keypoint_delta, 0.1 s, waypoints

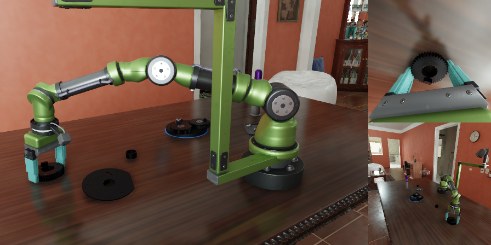R -388 399 745, -13 99 6, -42 0 -91, 83. Camera 1175, 0 33 94, 100 0 0

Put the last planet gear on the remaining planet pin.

R504468506496500491504500510
